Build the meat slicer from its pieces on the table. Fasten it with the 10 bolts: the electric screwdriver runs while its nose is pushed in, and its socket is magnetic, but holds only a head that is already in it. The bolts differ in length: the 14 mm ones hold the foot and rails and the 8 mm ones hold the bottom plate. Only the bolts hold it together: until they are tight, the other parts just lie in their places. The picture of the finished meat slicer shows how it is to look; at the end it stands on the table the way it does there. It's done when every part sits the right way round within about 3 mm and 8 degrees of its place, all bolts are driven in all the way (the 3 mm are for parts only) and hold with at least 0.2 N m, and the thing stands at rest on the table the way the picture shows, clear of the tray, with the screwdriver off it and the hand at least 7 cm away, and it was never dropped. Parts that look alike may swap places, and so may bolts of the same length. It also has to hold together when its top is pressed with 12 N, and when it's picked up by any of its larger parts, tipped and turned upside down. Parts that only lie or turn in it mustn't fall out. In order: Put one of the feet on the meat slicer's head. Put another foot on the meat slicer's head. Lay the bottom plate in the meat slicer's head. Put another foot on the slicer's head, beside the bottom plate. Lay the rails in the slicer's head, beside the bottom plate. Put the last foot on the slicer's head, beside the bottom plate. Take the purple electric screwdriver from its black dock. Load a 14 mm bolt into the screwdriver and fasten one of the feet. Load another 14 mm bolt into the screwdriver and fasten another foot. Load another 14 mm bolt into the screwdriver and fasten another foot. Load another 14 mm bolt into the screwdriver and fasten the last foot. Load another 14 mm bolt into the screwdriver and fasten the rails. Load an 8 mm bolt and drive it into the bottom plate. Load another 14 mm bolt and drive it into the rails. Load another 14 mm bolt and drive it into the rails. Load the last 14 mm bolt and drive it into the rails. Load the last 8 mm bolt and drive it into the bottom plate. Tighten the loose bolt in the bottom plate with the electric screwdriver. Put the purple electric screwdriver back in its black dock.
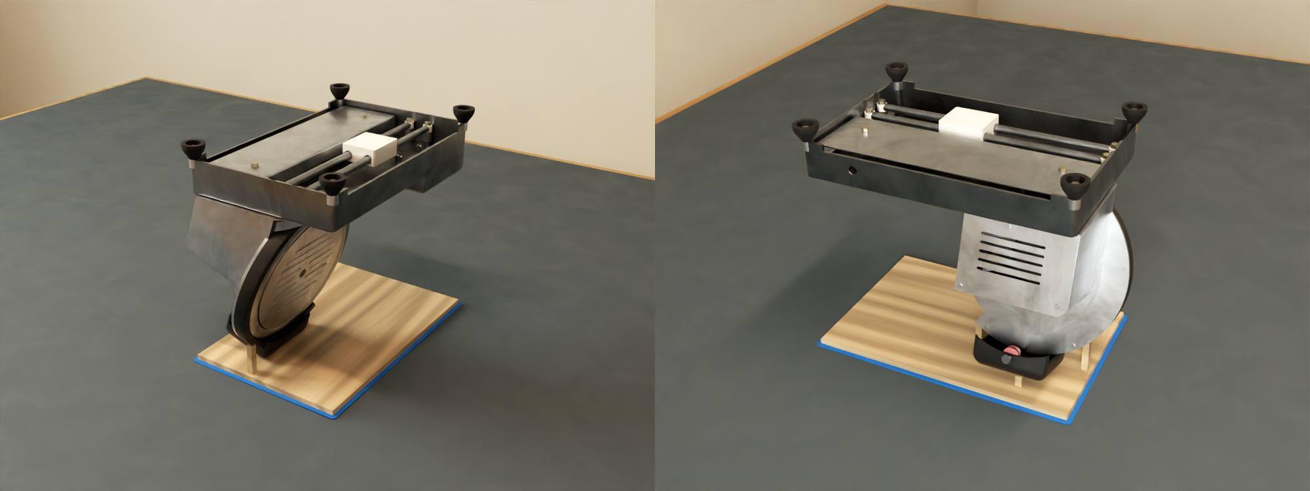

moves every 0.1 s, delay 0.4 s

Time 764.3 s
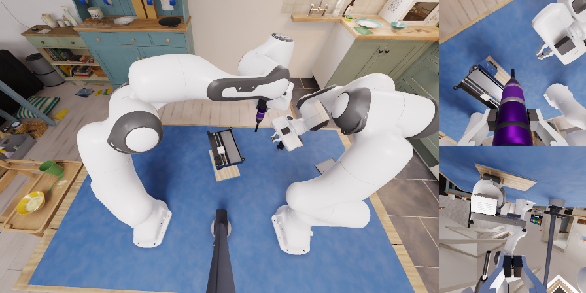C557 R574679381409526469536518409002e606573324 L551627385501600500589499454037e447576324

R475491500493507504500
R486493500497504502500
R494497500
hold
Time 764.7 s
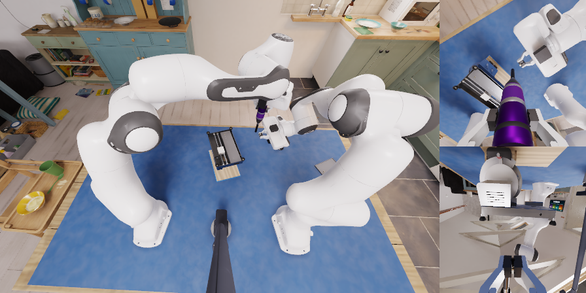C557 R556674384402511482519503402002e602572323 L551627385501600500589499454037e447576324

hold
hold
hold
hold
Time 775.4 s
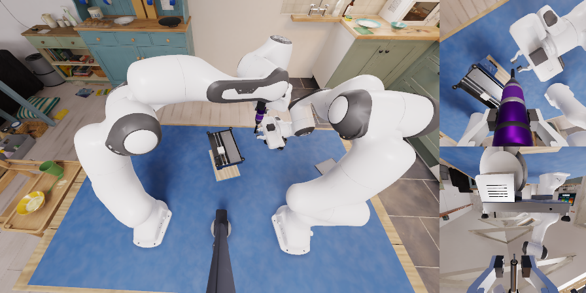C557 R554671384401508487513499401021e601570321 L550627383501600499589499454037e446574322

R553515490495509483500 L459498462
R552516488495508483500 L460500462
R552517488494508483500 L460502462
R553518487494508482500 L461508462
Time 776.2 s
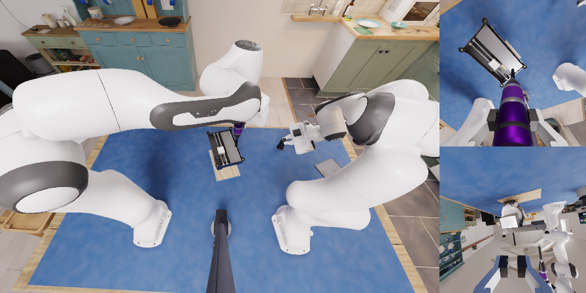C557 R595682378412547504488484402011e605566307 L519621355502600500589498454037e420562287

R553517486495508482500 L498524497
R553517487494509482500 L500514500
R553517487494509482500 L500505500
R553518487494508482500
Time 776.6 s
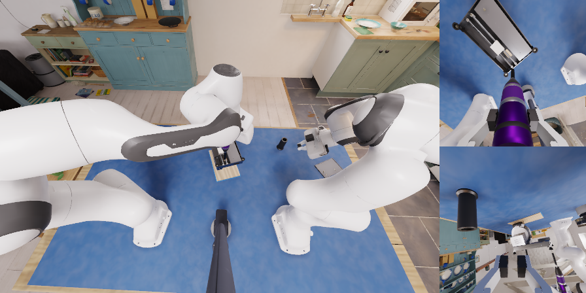C557 R617689373426567509472481406011e606565304 L508630344501600500589499454037e410564274

R553517487494508482500 L500499500
R552518486494508483500
R552519486494508483500
R552522487494509482500
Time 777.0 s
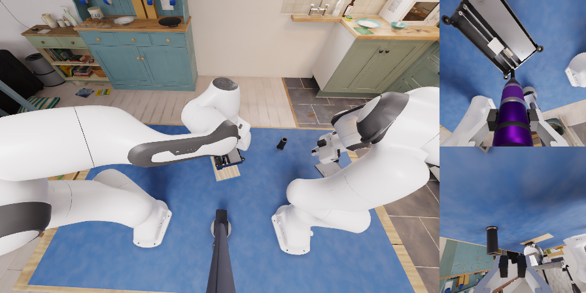C557 R639696367445583511456483412011e609566304 L507638343501600500589499454037e410564274

R550525488494509482500
R546530488494508482500
R540535490495508483500
R527535493496506486500
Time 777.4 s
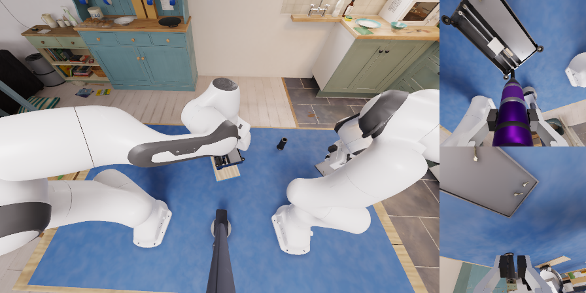C557 R661703361467594509443487419011e614568308 L507638343501600500589499454037e410564274

R513530496497504491500
R504519499
R501509500
R500502501500500499500
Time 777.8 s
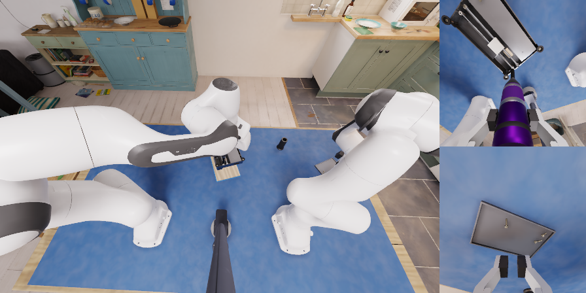C557 R680714357491600504431497428011e621574319 L507638343501600500589499454037e410564274

hold
hold
Re497501504
hold
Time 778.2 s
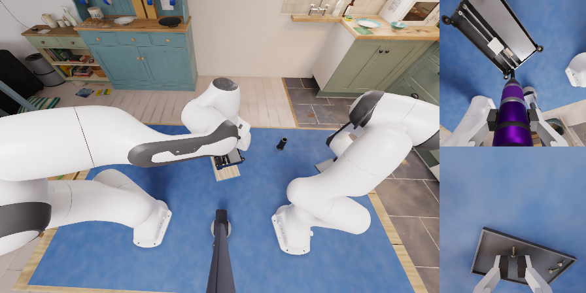C557 R684723356499600501428500430011e625580326 L507638343501600500589499454037e410564274

hold
hold
hold
hold
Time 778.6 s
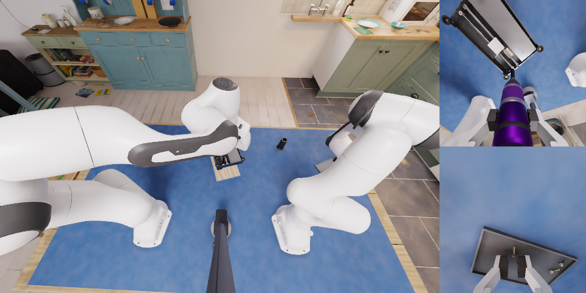C557 R684723356500600501428500430011e624580327 L507638343501600500589499454037e410564274

hold
hold
hold
hold
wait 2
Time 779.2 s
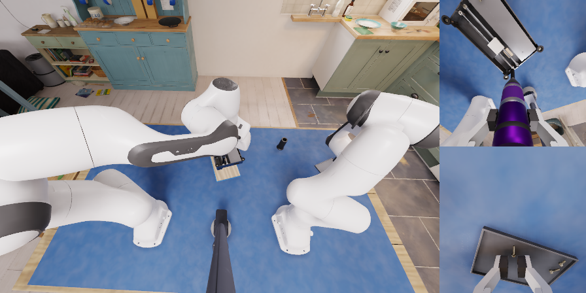C557 R684723356499600501428500430011e624580328 L507638343501600500589499454037e410564274

hold
hold
hold
hold
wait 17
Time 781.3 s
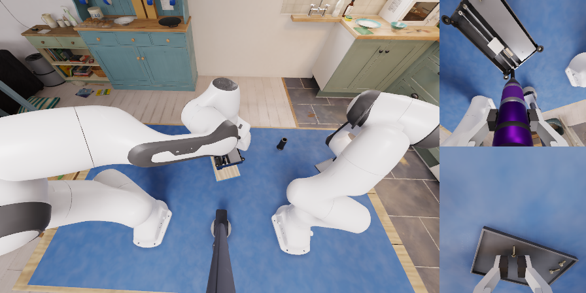C557 R684723356499600501428500430011e624580328 L507638343501600500589499454037e410564274

hold
hold
hold
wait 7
R500502499 L501500500
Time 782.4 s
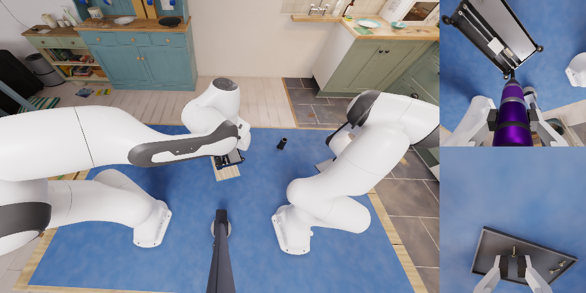C557 R684723356499600501428500430011e624580328 L507638343501600500589499454037e410564274

R500504498499501500500 L502500500500500501500
R500505498 L501501500
R500503500 L500501500
R500502500 L500502500
hold
R500501500 L500501500
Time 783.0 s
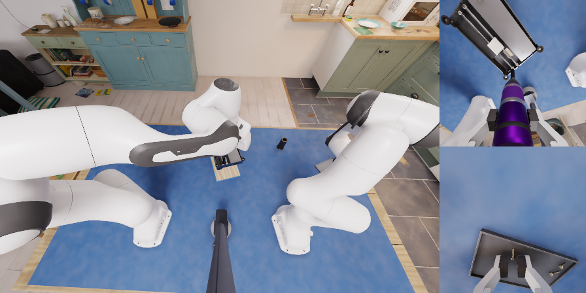C557 R684724355499600500428500431011e624581328 L507638343500600500589500454037e411564275

R500501500
hold
R500501500
R500501501
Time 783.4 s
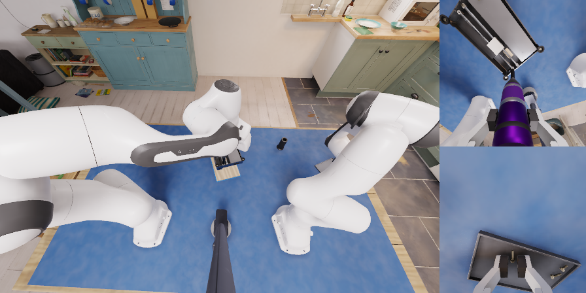C557 R683725355499600500428500431011e625582329 L507639343500600500589500454037e411564275

hold
R500501500
R500502500
hold
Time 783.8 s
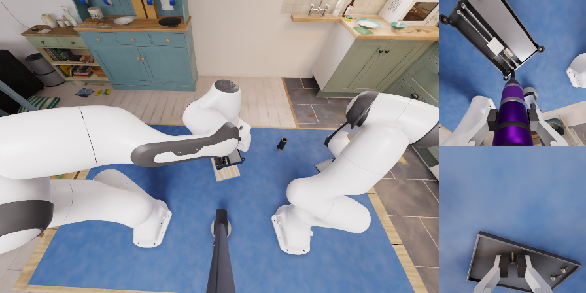C557 R683725355499600500428500431011e625582329 L507639343500600500589500454037e411564275

hold
hold
hold
Re496501504 Le502501496
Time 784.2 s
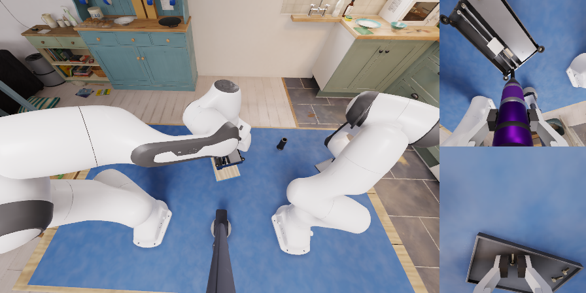C557 R684726355499600500428500431011e625582329 L507639343500600500589500454037e411564275

hold
hold
hold
hold
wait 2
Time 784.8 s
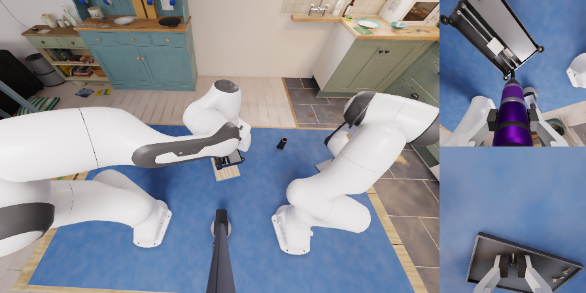C557 R684726355500600500428500431011e624583330 L507639343500600500589500454037e412564274

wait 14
L500501500
R500500500500500500495 L500502500
L500502500
L500501500
L500501500
L500501500
R500500500500500500497
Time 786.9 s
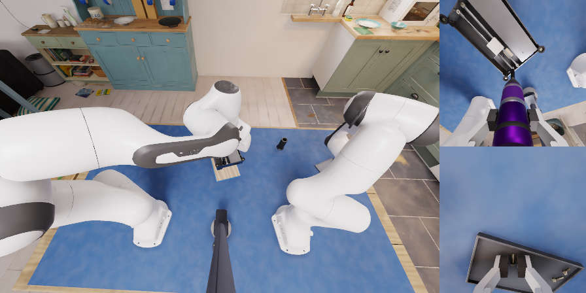C557 R683726355499600500428500431011e624583330 L507640343500600500589500454037e412564274

hold
hold
hold
R500499501
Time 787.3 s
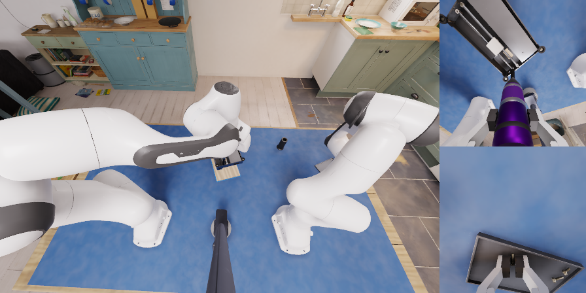C557 R683726355499600500428500431006e624583330 L507641343500600500589500454037e412564274

R500498502
R500498504
R500499506
R500501505
R500502502500500500506
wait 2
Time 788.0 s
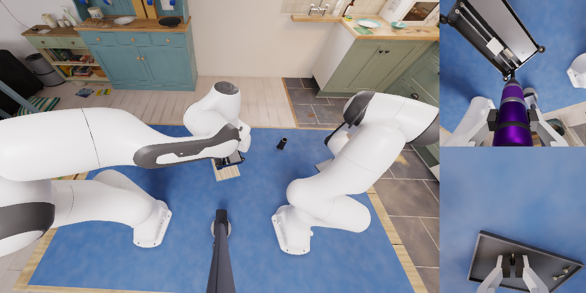C557 R684725356500600500428500431006e624582330 L507641343500600500589500454037e412564274

hold
hold
hold
hold
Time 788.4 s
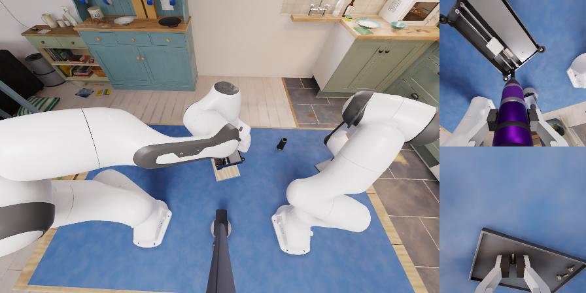C557 R683726358499600500428500431012e624583331 L507641343500600500589500454037e412564274

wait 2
R502500499
R503500498
R503500496
R503500497
R502500498
R501501500
R500501500
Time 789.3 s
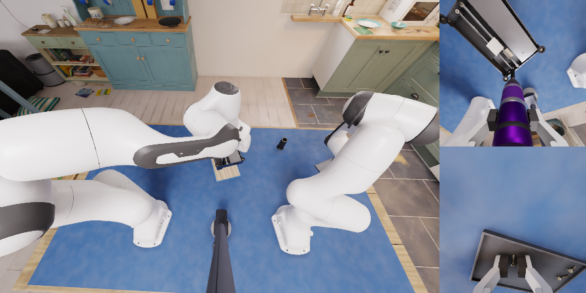C557 R684726357500600500428500431012e624583331 L507641343500600500589500454037e412564274

hold
hold
hold
Re493502507
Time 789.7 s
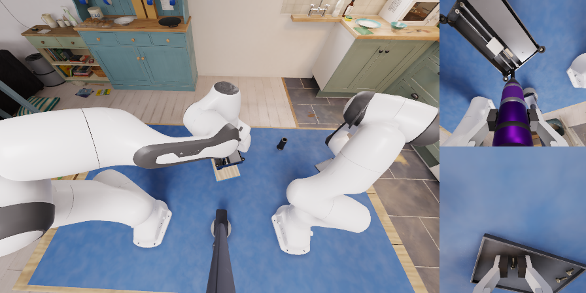C557 R685726356499600500428500431012e625583331 L507641343500600500589500454037e412564274

hold
L500500500
hold
L500500500
hold
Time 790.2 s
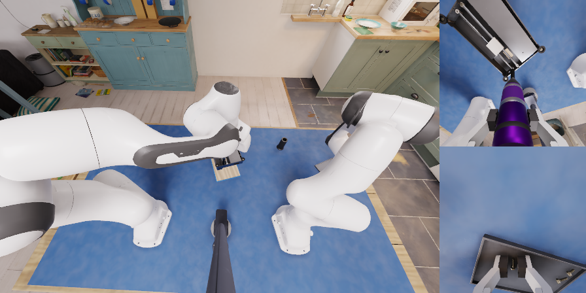C557 R685726356499600500428500431012e624584332 L507641343500600500589500454037e412564274

hold
hold
hold
hold
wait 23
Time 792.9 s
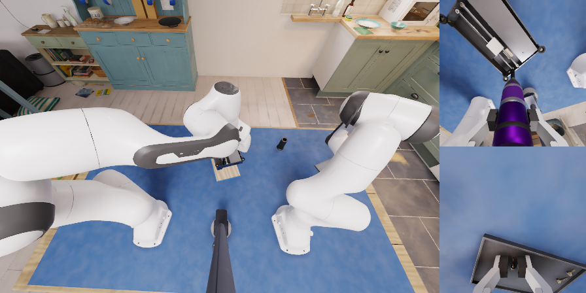C557 R685726356499600500428500431012e623584333 L507641343500600500589500454037e412564274

hold
hold
hold
hold
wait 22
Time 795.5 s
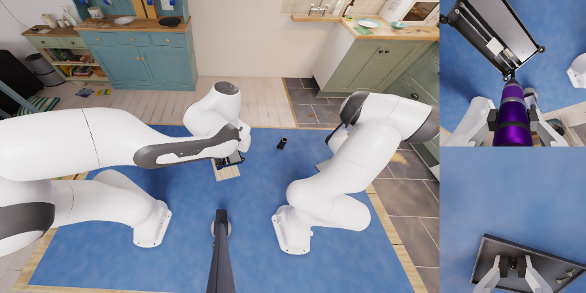C557 R685726356499600500428500431012e623584333 L507641343500600500589500454037e412564274

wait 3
R500500500500500500494
L500501500
L500503500
L500504500
L500504500
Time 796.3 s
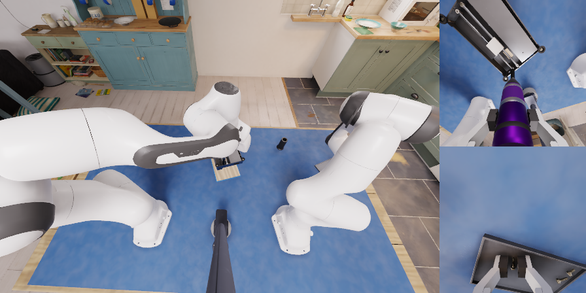C557 R685726356499600500428500431012e623584333 L507641343500600500589500454037e412564274

L500504500
hold
hold
hold
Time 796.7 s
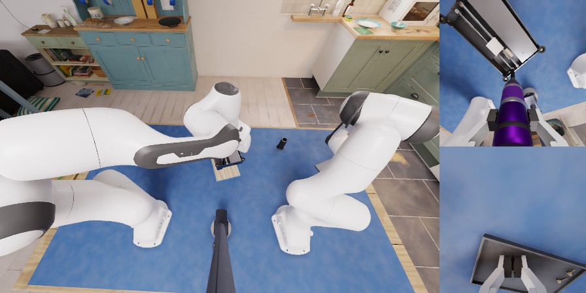C557 R685726356499600500428500431002e623584333 L507641343500600500589500454037e412564274

hold
L499504500
hold
hold
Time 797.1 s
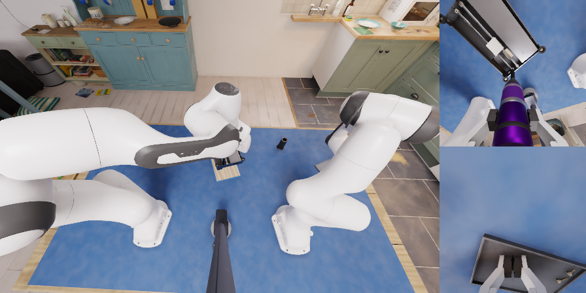C557 R685726356499600500428500431002e623584333 L507641343500600500589500454037e412564275

hold
hold
L500504500
hold
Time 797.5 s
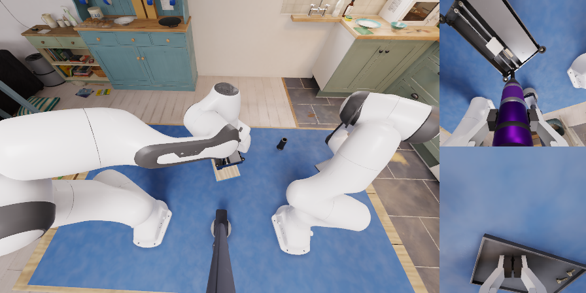C557 R685726356499600500428500431002e623584333 L507642343500600499589500454037e412564275

hold
hold
hold
hold
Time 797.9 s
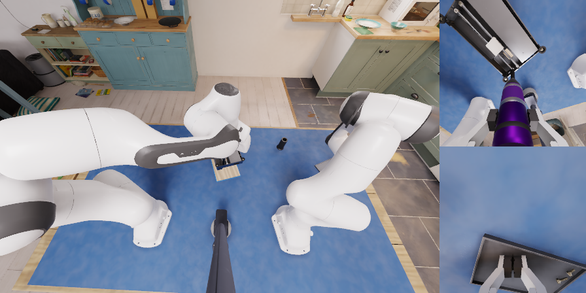C557 R685726356499600500428500431002e623584333 L507642343500600499589500454037e412564275

hold
L500504500
hold
hold
